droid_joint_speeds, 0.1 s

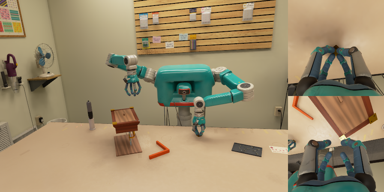R joints 120 84 -98 110 -62 90 17, 405 -325 308, 0 0 -100, -87 -49 0, 38, tips 0 -26 123, 25 0 123, 0 26 123, -25 0 123. L joints 75 37 -82 110 -104 80 29, 379 92 18, 0 0 -100, 50 -87 0, 10, tips 0 11 121, 13 0 122, 0 -12 122, -12 0 122. Torso joints 379. Base. Camera 1654 -11 643, -95 -19 -27, -17 98 -7

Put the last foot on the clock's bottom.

[0.00, 0.00, 0.00, 0.00, 0.00, 0.00, 0.00, 0.70, 0.000, 0.000, 0.000, 0.000, 0.000, 0.000, 0.000, 0.000, 0.000, 0.000, 0.000, 0.000, 0.02, 0.02, 0.02, 0.03, 0.02, 0.02, 0.01, 1.00, 0.000, -0.015, -0.015, -0.011, 0.000, -0.007, 0.000, 0.015, -0.010, 0.021, 0.000, -0.009, 0.000, 0.000, 0.000, 0.00]
